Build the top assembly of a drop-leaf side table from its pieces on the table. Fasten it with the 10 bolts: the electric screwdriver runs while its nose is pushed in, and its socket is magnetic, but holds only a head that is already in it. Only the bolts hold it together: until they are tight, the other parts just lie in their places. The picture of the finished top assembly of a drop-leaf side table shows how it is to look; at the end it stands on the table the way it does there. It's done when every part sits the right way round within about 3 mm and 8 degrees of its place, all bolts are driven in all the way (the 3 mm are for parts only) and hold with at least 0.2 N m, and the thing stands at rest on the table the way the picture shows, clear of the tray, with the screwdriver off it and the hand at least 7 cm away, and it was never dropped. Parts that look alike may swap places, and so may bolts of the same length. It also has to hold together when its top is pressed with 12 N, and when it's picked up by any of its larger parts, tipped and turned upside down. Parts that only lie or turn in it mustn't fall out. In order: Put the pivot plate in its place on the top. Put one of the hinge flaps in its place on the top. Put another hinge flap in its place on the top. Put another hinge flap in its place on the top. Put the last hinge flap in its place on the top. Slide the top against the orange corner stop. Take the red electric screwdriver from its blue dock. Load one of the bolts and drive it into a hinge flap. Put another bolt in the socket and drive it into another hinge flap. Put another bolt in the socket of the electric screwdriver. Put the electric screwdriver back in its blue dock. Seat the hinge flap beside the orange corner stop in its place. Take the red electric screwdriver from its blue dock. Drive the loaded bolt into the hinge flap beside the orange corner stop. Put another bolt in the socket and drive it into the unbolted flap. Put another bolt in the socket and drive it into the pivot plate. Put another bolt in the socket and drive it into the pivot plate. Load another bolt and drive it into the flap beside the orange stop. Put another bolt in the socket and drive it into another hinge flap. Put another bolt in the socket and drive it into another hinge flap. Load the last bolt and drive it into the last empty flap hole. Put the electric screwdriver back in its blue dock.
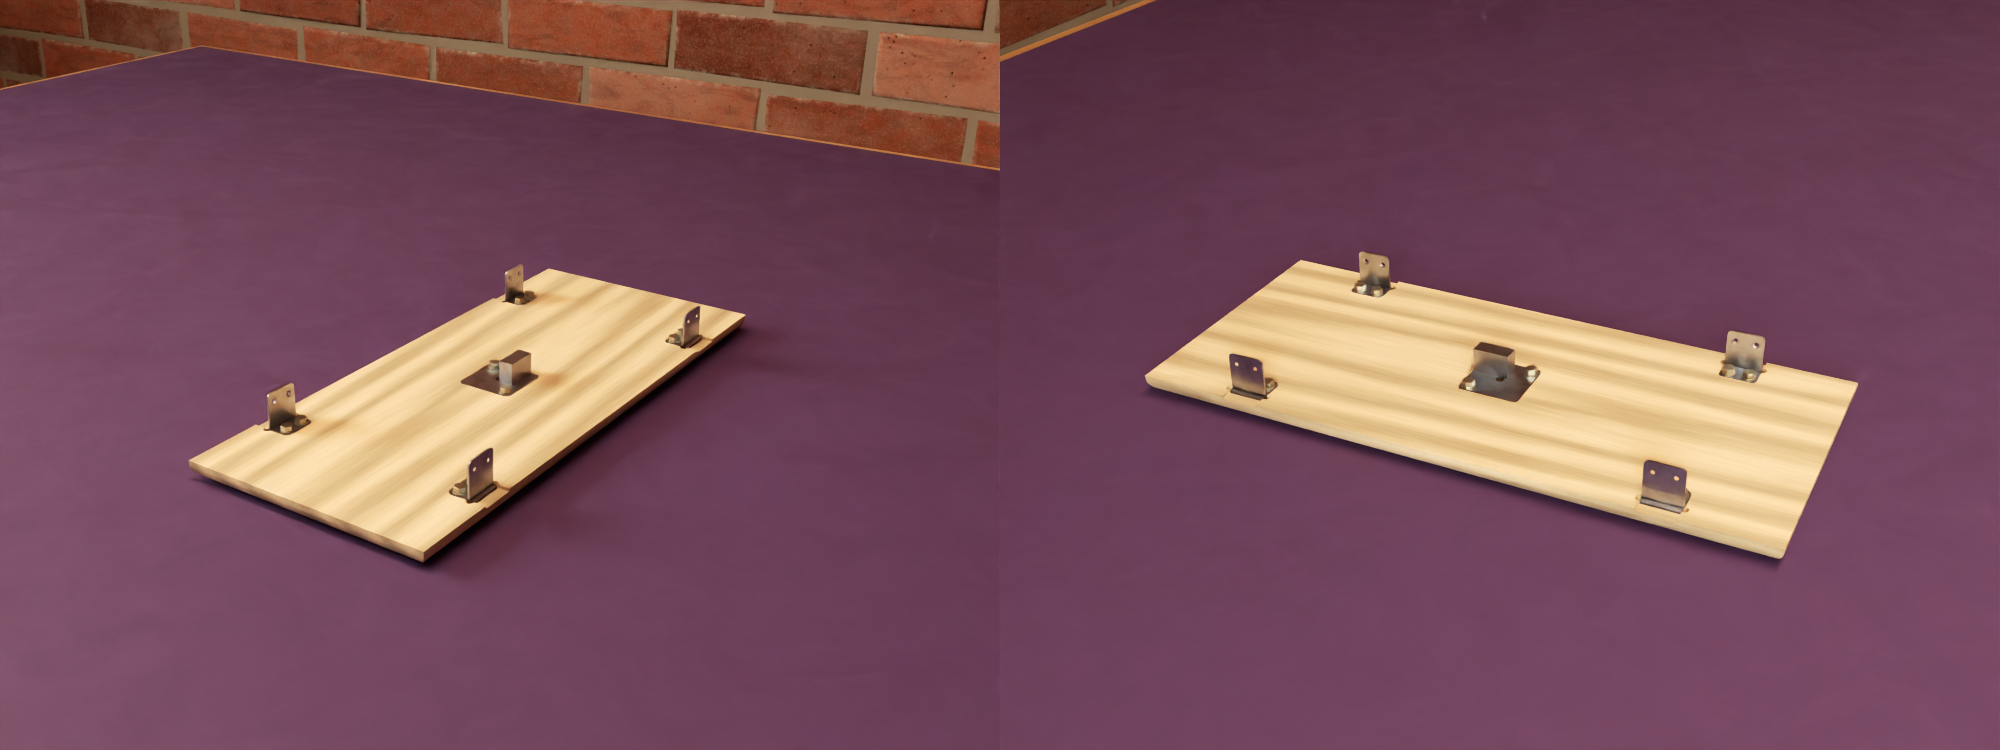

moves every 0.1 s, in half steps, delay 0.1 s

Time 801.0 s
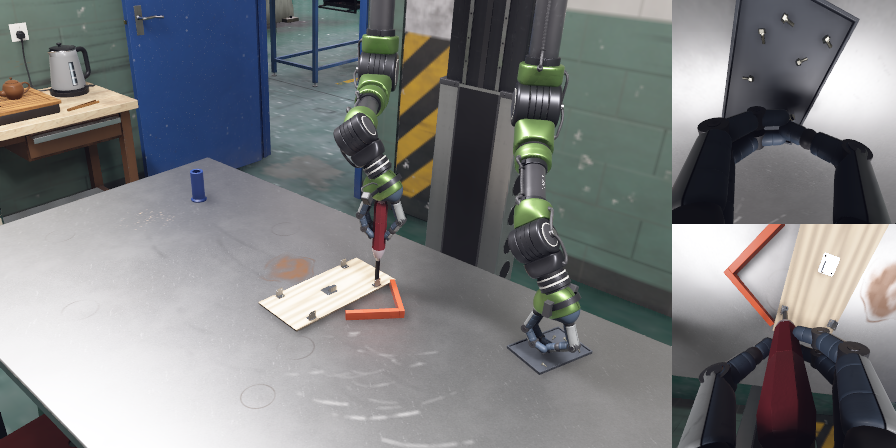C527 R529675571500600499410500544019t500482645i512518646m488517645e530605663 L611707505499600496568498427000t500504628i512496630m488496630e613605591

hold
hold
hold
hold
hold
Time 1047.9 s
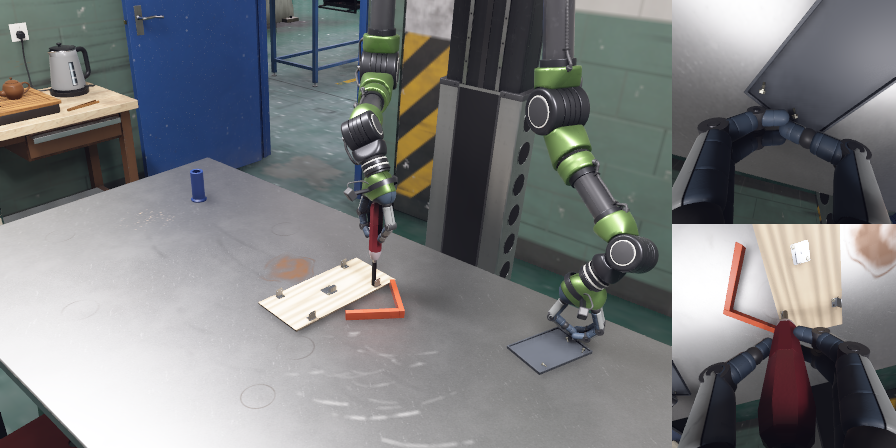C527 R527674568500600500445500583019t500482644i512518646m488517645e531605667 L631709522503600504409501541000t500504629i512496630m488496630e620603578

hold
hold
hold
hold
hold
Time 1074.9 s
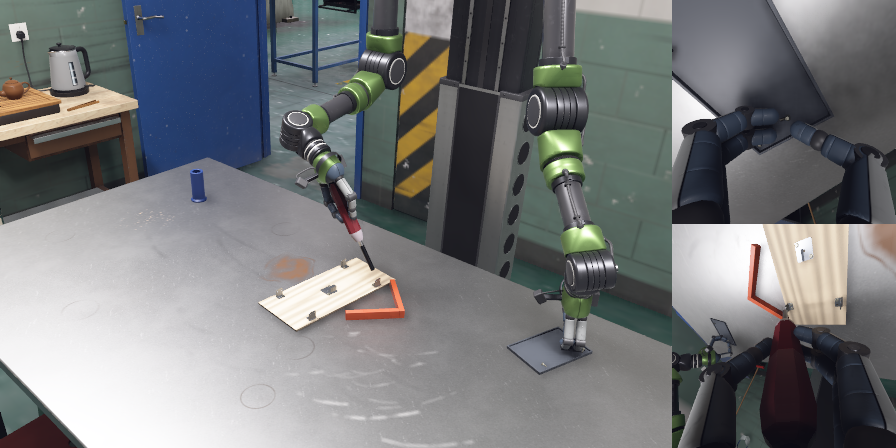C527 R511667579543586473455546577019t500482644i512519646m488518645e533605671 L627712520503600502520498598011t500515629i512486630m488486631e616600567

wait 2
Lt500501502
hold
Li500499501
hold
Lt500501503
hold
Lt500497502i500504501m500505500
Lt500496501
Lt500496501i500505500m500505500
Lt500496501i500505500m500505500
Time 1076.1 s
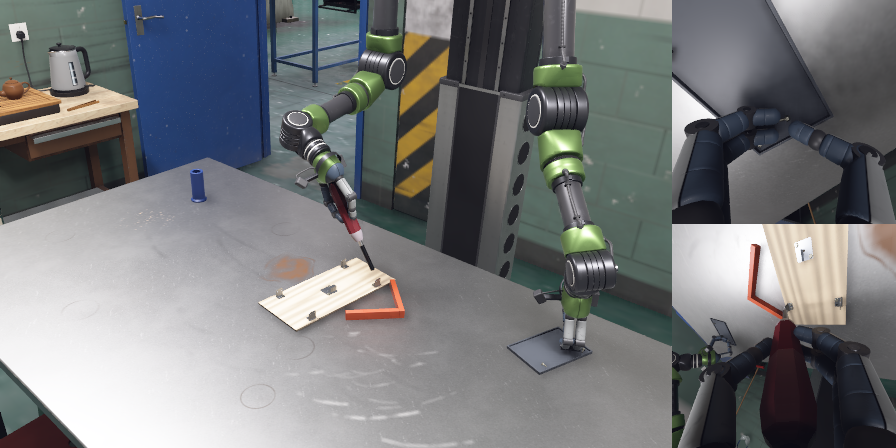C527 R510667579543586473455546577019t500482644i512519646m488518645e533605671 L627712520503600502520498598006t500512629i512489631m488489631e616600566

Lt500497501i500505500m500505500
Lt500497502i500504501m500505500
Lt500501501i500500501m500501500
Lt500499500i500501500m500501499
Lt500497499i500503499m500503498
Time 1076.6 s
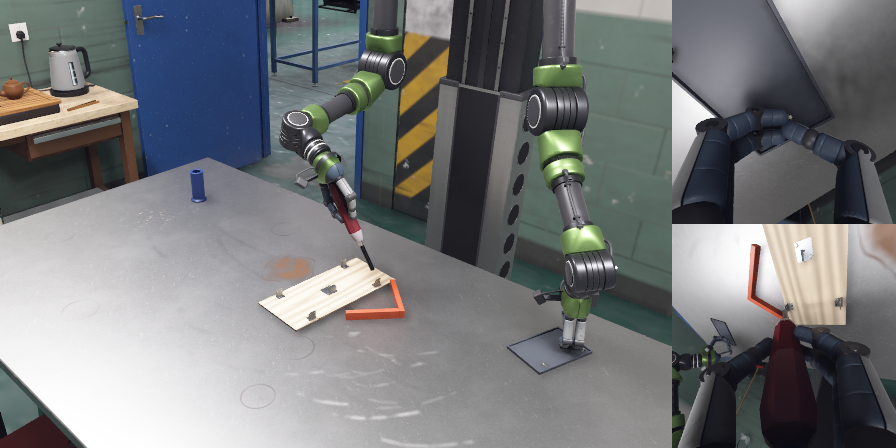C527 R510667579543586473455546577019t500482644i512519646m488518645e533605671 L626712520503600502520498598000t500506628i512495630m488495631e616600566

Lt500496499i500503499m500504498
Lt500497499
L502498504t500500501i500501500m500502499
L502492504m500501500
L502484504
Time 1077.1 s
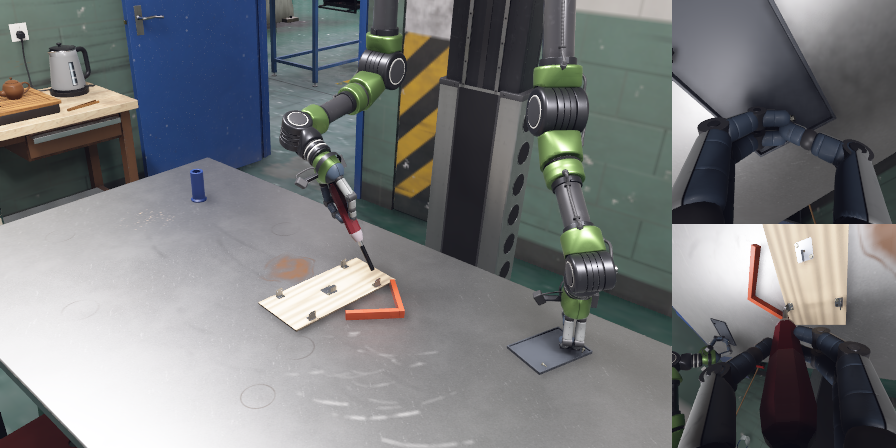C527 R510667579543586473455546577019t500482644i512519646m488518645e533605671 L626712519503600501520498598000t500504627i512497629m488496629e616600566

L502476501t500499500m500502500
L500472503m500502499
L500472503
L500478503
L500488503
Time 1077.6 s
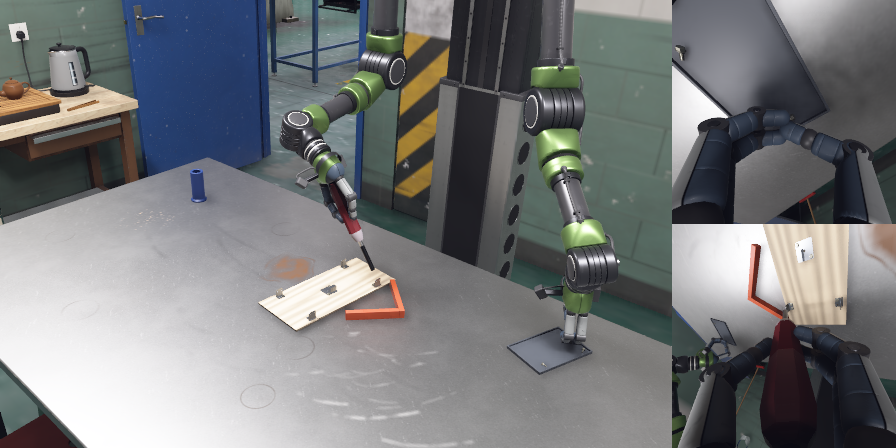C527 R511667579543586473455546577019t500482644i512519646m488518645e533605671 L627708519503600501520498598000t500505628i512496630m488496630e616602571

hold
hold
hold
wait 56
R504496498501500498500 L493498505500496503500
R517496480505502494500 L474494509502484510500
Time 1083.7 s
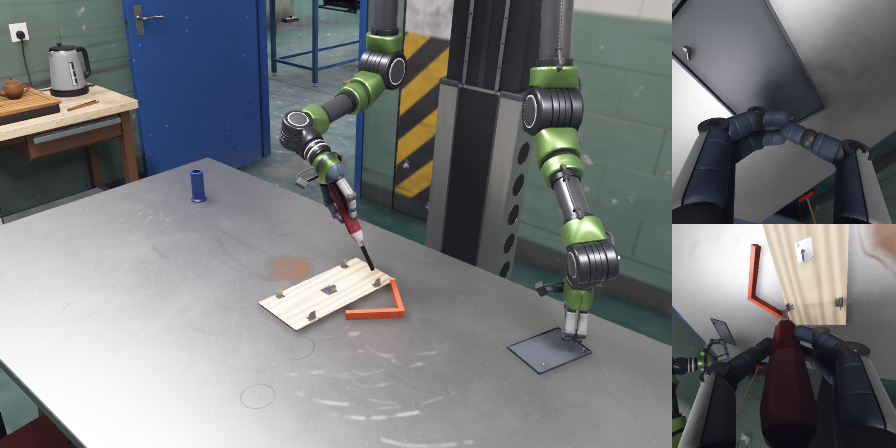C527 R511667579543586473455546577019t500482644i512519646m488518645e533605671 L627707520503600502520498598000t500505628i512496630m488496630e616602572

R531496458508504488500 L449490517504468520500
R546496437511508481500 L422486523505454528500
R559496422514510478500 L403484528509442536500
R567494410515510473500 L389482529509434542500
R572494403517510470500 L381482532508428546500
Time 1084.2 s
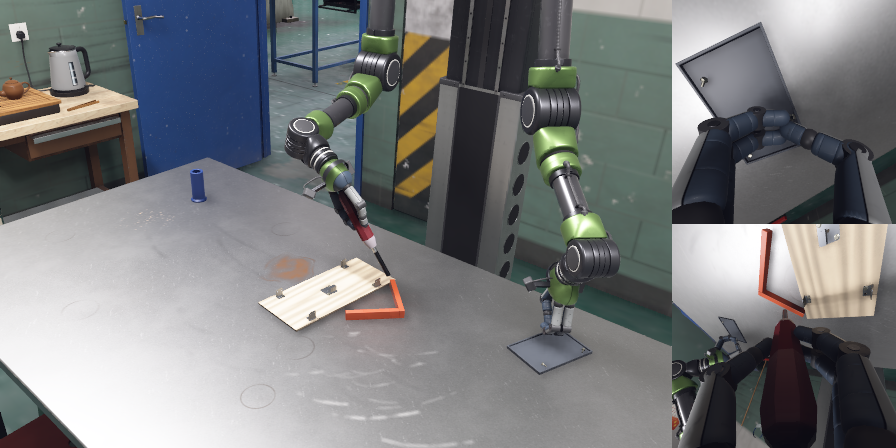C527 R518667568550583478463544582019t500482644i512519646m488518645e529605666 L614705523488599504494496600000t500505628i512496630m488496630e615603574

R575496403519510469500 L375480535509426547500
R573496405519512469500 L373482539509426547500
R572496409517512470500 L375480538509428547500
R568496414515510473500 L382480536506432545500
R562496424512508476500 L399480532506440539500
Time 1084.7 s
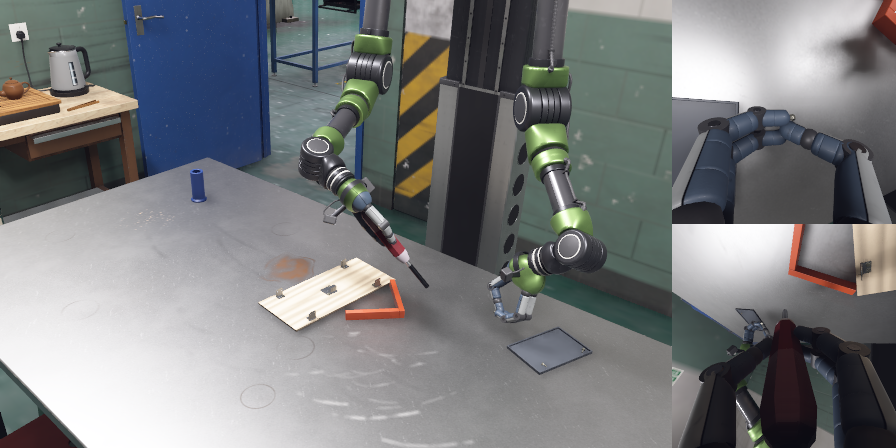C527 R533667549565574484478539589019t500482645i512519646m488518645e523603651 L589702529458591496451481585000t500505628i512497630m488496630e614604585

R555498439510508482500 L417480526505454531500
R540502456508506488500 L440480518503468521500t500498499i500502499m500503498
R529504472505504491500 L458484512
L478488507499490507500
Lt500499500i500501500m500502499
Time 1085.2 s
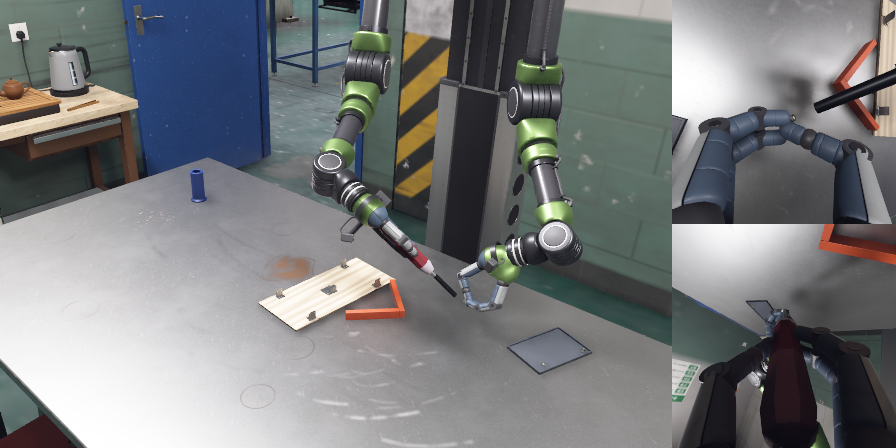C527 R542667538572567486485536592019t500482645i512519646m488517645e522599638 L574698532447583486434470569000t500504628i512497630m488496630e613605597

L496496505500498503500
hold
hold
Lm500503499
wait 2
Li500501499
Lt500498499
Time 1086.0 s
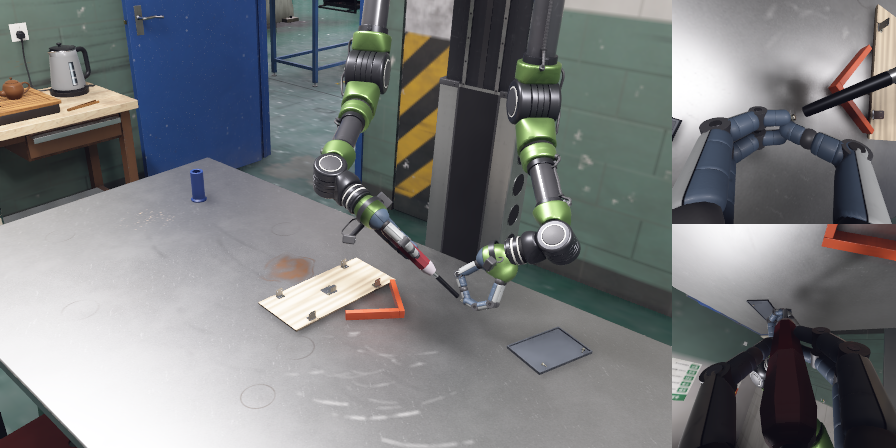C527 R542668538573567485486536592019t500482645i512519646m488517645e522599637 L573698533445582485434468568000t500504628i512497630m488497630e613605598

hold
hold
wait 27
L499498502
L496496502
L492494503
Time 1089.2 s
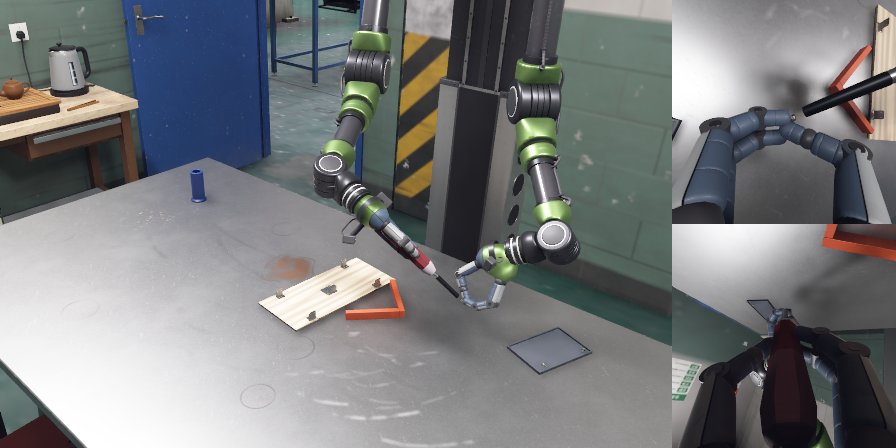C527 R542668538573567485486536592019t500482645i512519646m488517645e522599637 L573698533445582485434468568000t500504628i512497630m488497630e613605598

L490490505
L492492503
hold
hold
hold
L500498503
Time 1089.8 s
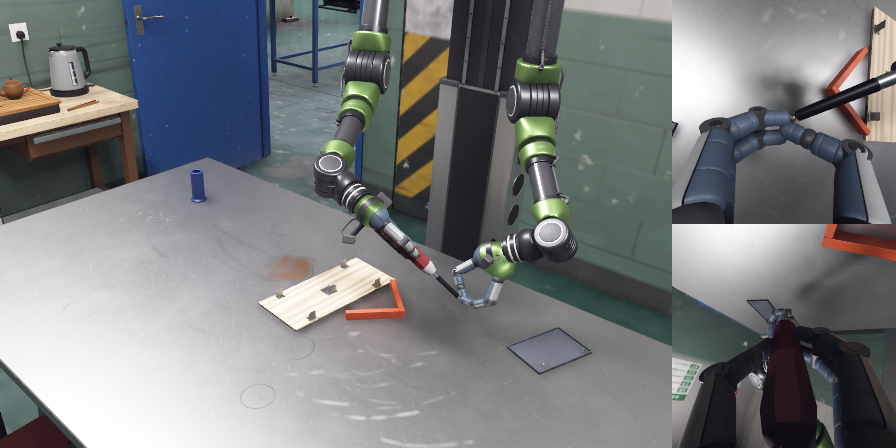C527 R542668538573567485486536592019t500482645i512519646m488517645e522599637 L572696533445582485434468568000t500504628i512497630m488497630e613605599

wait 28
R502498501497498500500
R503498503494496500500
R504498501494494500500
hold
hold
